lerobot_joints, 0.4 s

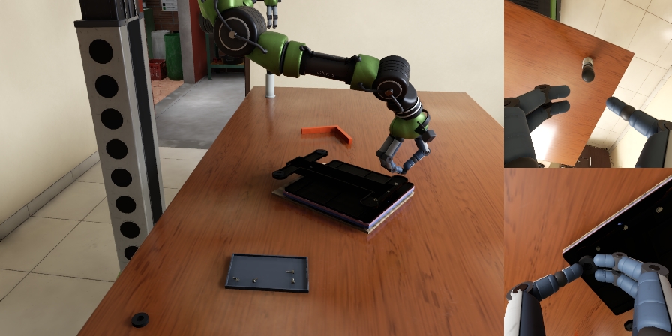R joints 15 23 59 26 -52 135, 634 -328 73, -4 -2 -100, -94 -34 5, 14, tips 0 -16 128, 12 16 130, -12 16 131. L joints 49 11 113 -27 -93 -143, 344 604 292, -1 0 -100, -9 100 0, 47, tips 0 33 129, 12 -31 130, -12 -31 130. Torso joints 738. Base. Camera 302 -1240 511, -2 90 -42, 100 2 -2
{"right_j1.pos": 14.5, "right_j2.pos": 22.7, "right_j3.pos": 58.5, "right_j4.pos": 26.0, "right_j5.pos": -52.0, "right_j6.pos": 134.6, "right_grip.pos": 11, "right_thumb_x.pos": 0.0, "right_thumb_y.pos": -15.6, "right_thumb_z.pos": 128.5, "right_index_x.pos": 11.5, "right_index_y.pos": 16.0, "right_index_z.pos": 130.4, "right_middle_x.pos": -11.5, "right_middle_y.pos": 15.9, "right_middle_z.pos": 130.5, "left_j1.pos": 49.5, "left_j2.pos": 10.6, "left_j3.pos": 112.9, "left_j4.pos": -27.4, "left_j5.pos": -92.8, "left_j6.pos": -143.5, "left_grip.pos": 37, "left_thumb_x.pos": 0.0, "left_thumb_y.pos": 32.7, "left_thumb_z.pos": 129.2, "left_index_x.pos": 11.5, "left_index_y.pos": -31.0, "left_index_z.pos": 130.4, "left_middle_x.pos": -11.5, "left_middle_y.pos": -30.9, "left_middle_z.pos": 130.4, "t1.pos": 738.5, "forward.pos": 0.0, "left.pos": 0.0, "turn_left.pos": 0.0}

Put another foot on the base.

{"right_j1.pos": 14.5, "right_j2.pos": 23.5, "right_j3.pos": 55.2, "right_j4.pos": 26.8, "right_j5.pos": -49.6, "right_j6.pos": 133.2, "right_grip.pos": 0, "right_thumb_x.pos": 0.0, "right_thumb_y.pos": -11.4, "right_thumb_z.pos": 126.4, "right_index_x.pos": 11.5, "right_index_y.pos": 11.0, "right_index_z.pos": 127.7, "right_middle_x.pos": -11.5, "right_middle_y.pos": 12.0, "right_middle_z.pos": 128.4, "left_j1.pos": 49.5, "left_j2.pos": 10.6, "left_j3.pos": 112.9, "left_j4.pos": -27.4, "left_j5.pos": -92.8, "left_j6.pos": -143.5, "left_grip.pos": 37, "left_thumb_x.pos": 0.0, "left_thumb_y.pos": 32.8, "left_thumb_z.pos": 129.3, "left_index_x.pos": 11.5, "left_index_y.pos": -30.8, "left_index_z.pos": 130.4, "left_middle_x.pos": -11.5, "left_middle_y.pos": -31.1, "left_middle_z.pos": 130.4, "t1.pos": 738.5, "forward.pos": -0.1, "left.pos": 0.0, "turn_left.pos": 0.0}
